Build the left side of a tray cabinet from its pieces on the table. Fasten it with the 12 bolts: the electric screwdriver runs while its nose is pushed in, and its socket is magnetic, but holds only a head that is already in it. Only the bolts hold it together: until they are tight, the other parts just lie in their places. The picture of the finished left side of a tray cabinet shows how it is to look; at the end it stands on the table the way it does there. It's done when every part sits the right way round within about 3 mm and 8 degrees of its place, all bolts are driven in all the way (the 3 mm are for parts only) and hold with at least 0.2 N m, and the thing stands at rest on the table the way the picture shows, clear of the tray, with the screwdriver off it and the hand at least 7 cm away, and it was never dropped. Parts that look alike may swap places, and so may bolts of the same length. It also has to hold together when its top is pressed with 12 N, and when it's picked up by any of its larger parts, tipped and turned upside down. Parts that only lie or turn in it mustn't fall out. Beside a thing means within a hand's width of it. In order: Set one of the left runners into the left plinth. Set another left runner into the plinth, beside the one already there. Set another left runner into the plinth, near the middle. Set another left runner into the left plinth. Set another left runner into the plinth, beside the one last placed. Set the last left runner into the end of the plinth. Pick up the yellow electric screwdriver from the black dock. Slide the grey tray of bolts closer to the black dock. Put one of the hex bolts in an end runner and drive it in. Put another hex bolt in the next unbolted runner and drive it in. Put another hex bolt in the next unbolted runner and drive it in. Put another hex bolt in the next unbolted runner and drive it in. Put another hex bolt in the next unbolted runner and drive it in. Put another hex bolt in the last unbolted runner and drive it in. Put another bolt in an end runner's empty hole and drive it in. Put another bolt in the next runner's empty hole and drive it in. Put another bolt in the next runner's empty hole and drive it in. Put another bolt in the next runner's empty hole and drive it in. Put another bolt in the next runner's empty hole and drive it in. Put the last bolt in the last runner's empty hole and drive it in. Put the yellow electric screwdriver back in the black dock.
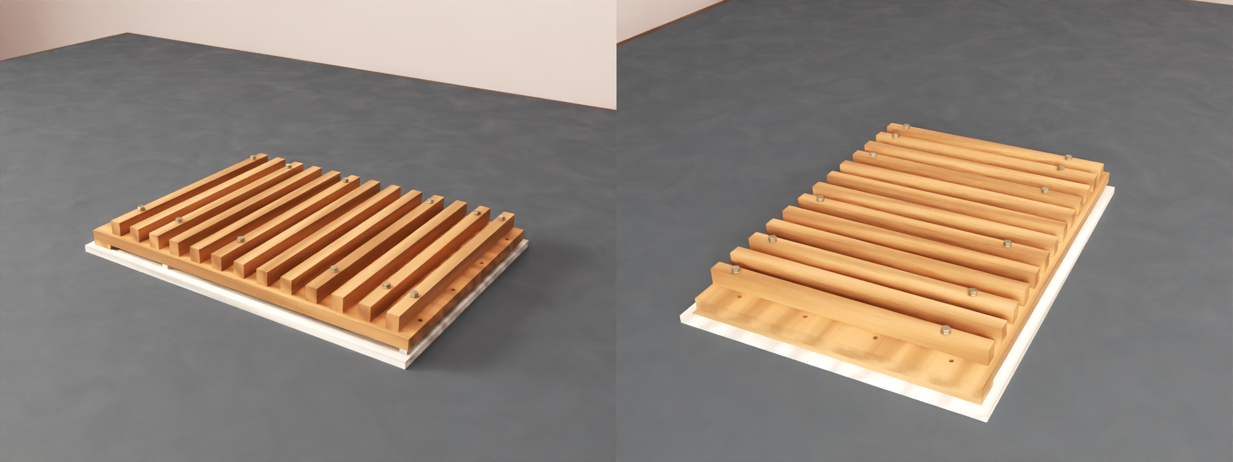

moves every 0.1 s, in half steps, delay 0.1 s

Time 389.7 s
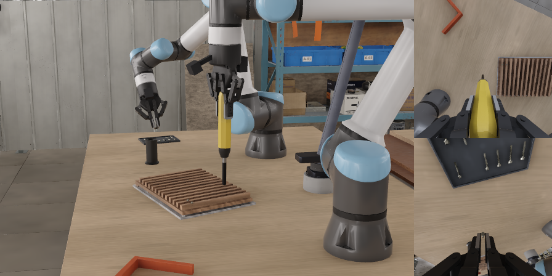C514 R455619781525586455597480515006 L513571588499600501450499587029

R519476400519514484500
R518482397521514484500
R518490397522514486500
R518496395522516486500
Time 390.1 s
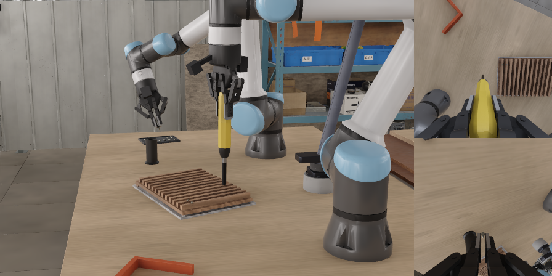C514 R459614759531589466595467501006 L513571588499600501450499587029

R518500397522516486500
R517498399522514488500
R517498399522514488500
R516500395522516488500
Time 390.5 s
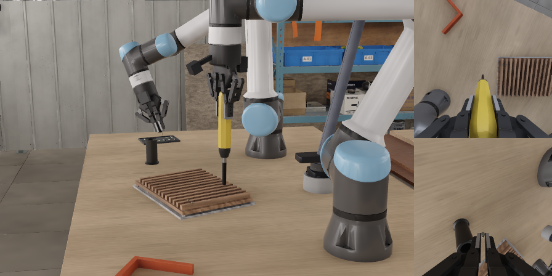C514 R463613736537590478590460484006 L513571588499600501450499587029

R516502393522516490500
R515500397522516490500
R517498397522516490500
R518498395523516491500
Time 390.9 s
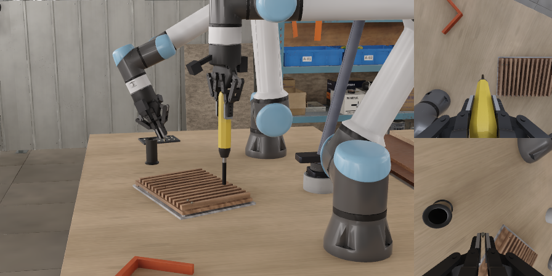C514 R466613713543590490583457466006 L513571588499600501450499587029

R517498397523516491500
R517500397523516491500
R517504401523516491500
R519504398525516491500
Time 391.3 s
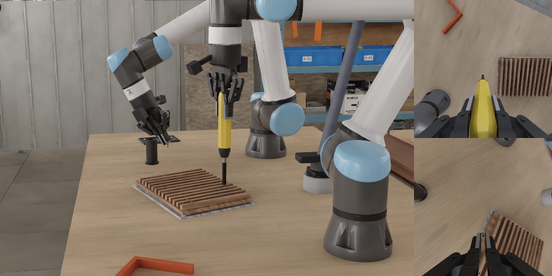C514 R470613690547588502576460448006 L513571588499600501450499587029

R517502399525514491500
R515500401525514493500
R515502399525514493500
R515504399524514495500
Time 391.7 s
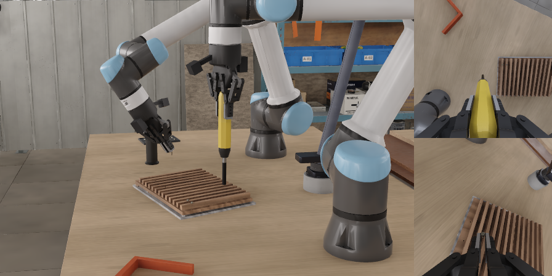C514 R475613668553584514568469433006 L513571588499600501450499587029

R518508395526516495500
R518510395526514495500
R518514395527514495500
R517516397527514495500
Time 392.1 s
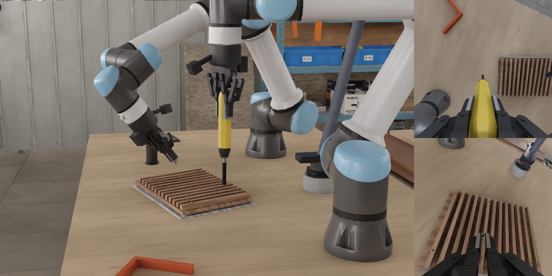C514 R479614645557579524559481422006 L513571588499600500450499587029

R515520401526512495500
R513526412524510497500
R511528429518510499500
R506530448514508497500
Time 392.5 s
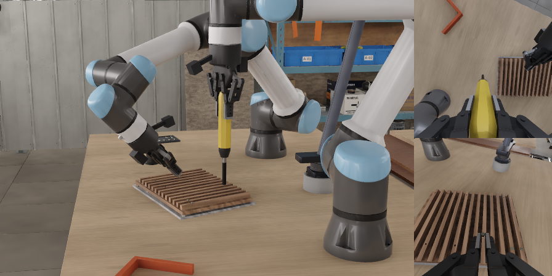C514 R482619625560572534552497415006 L513571588499600501450499587029

R502526469507504497500
R501522485
R499514496
hold
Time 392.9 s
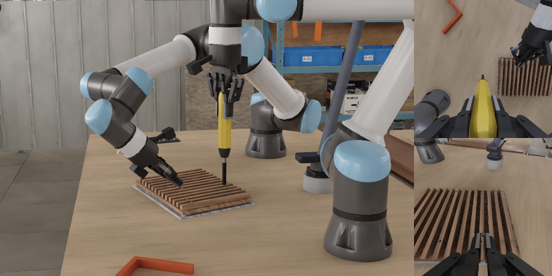C514 R483624618562569536550500413006 L513571588499600501450499587029

R498502500
hold
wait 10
R498500500
R496500503
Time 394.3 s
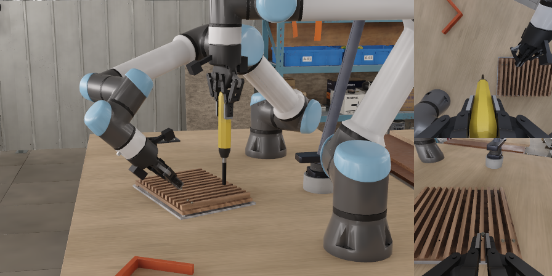C514 R483624618562570536550500413006 L513571588499600501450499587029

R497500505
hold
hold
hold
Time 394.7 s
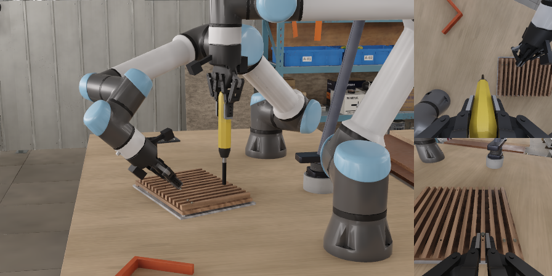C514 R482624619562570536550500413006 L513571588499600501450499587029

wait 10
R498502500
R498504500
R498508498
R498510498
R496510501
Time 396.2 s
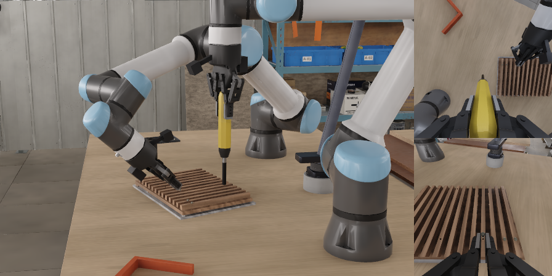C514 R482626619562570536550500413006 L513571588499600501450499587029

R496510501
R498510500
R500506500
R500502500500500502500
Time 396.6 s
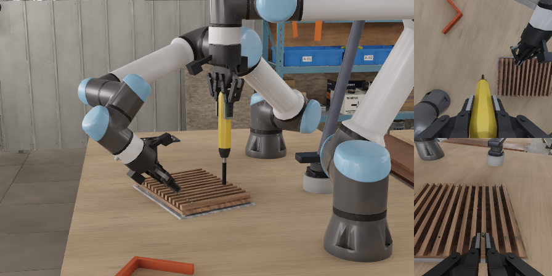C514 R481628619562569536550500413006 L513571588499600501450499587029

hold
hold
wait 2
R504500497502500500500
R504500497502500502500
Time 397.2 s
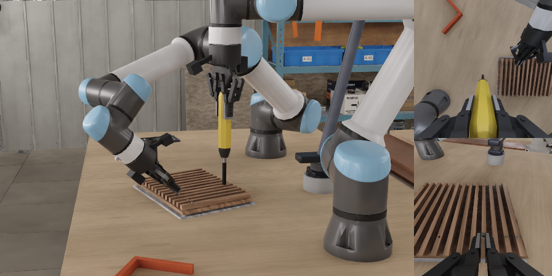C514 R481628619562570536550500413006 L513571588499600501450499587029

hold
hold
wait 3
R500502500
hold
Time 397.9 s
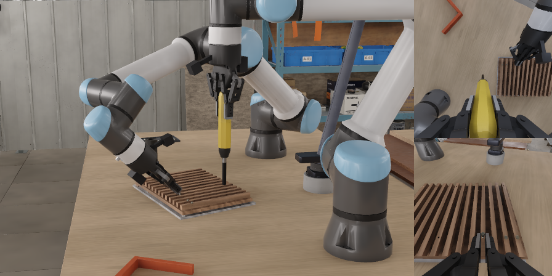C514 R482628619561570537550502413006 L513571588499600501450499587029

R500504500
hold
R500504500
R500504500
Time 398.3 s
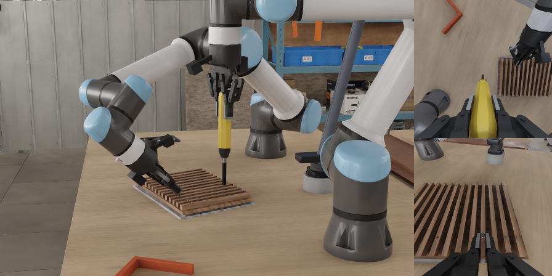C514 R482629619561570537550502413006 L513571588499600501450499587029

R500504500
R500502500
hold
hold
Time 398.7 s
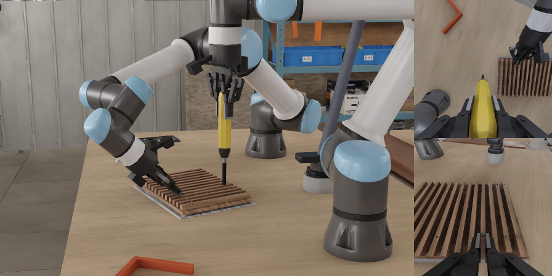C514 R482629619561570537550502413006 L513571588499600501450499587029

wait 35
R500500500500500500506
hold
hold
hold
hold
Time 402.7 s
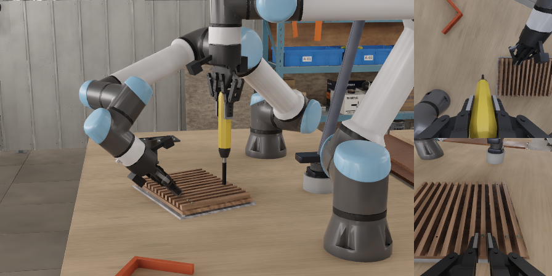C514 R482629619561570537550502413012 L513571588499600501450499587029

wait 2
L498498500
R500498500 L493500505
R500494500 L483504516
R500486502 L471508528
R497478507502502500500 L453512542
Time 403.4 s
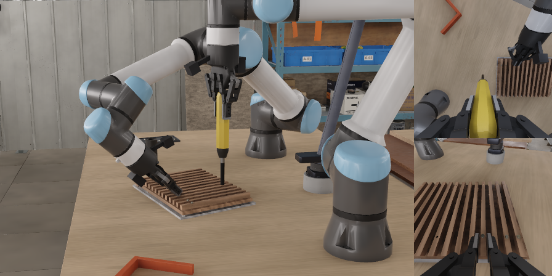C514 R482629619561570537550502413012 L512572589499600501450499587029

R493472516503504504500 L443514552
R486474533505506507500 L434516558
R478480553506508511500 L432516560
R466492574509512517500 L429518563502502500500
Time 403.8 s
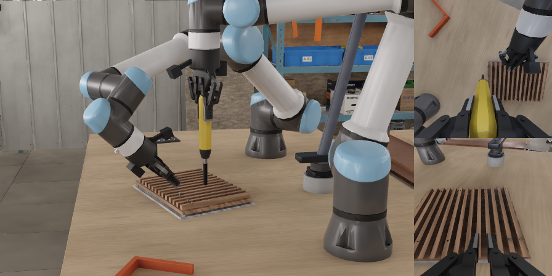C514 R480623623561571537547505412012 L500575600499600500450500587029

R458498588512516520500 L431518564
R457502592512516520500 L443518554
R454502597512518522500 L454514544
R454502597512518522500 L467508529
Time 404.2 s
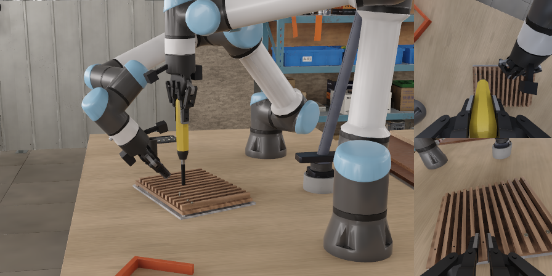C514 R472623641555575536536517408012 L486580613500600500451500587029

R453500595510516522500 L481502516
R453500595510516522500 L491500506
R456502596510518522500
R456502596510520522500
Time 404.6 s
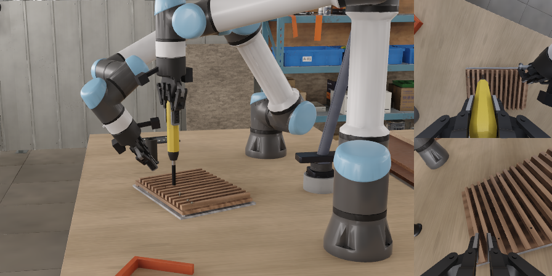C514 R462623662548580535519530406012 L480581617500600501451499587029

R455502594510518522500
R454502597510518522500
R454502599509520523500
R458500598508520521500
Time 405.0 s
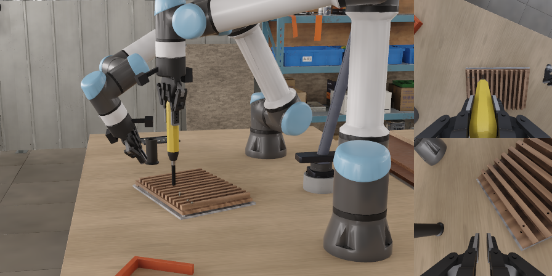C514 R452624684540585535499538408012 L480581617500600501451499587029

R459500602509520523500
R461500601509520523500
R465500603506520521500
R476502605506520521500
